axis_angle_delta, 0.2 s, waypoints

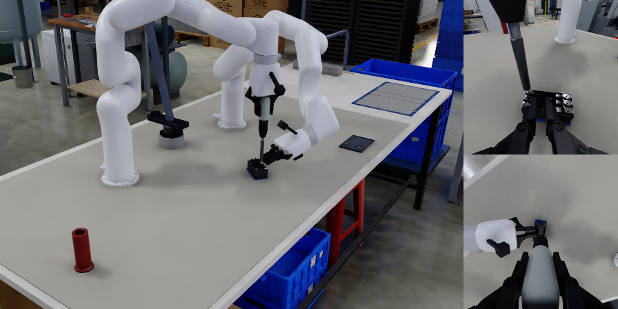R 438 -29 259, 2 -1 -100, -48 -88 0, 36. L 440 21 62, -47 -81 -35, -87 50 0, 13. Camera 1234 -1352 788, -52 75 -41, 82 58 2

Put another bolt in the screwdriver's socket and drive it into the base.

right position: 0.0 0.0 0.2; rotation: 0.78 -0.38 0.49 0.1; gripper: 0.0
left position: -0.1 -0.2 -0.5; rotation: -0.80 0.59 0.13 0.6
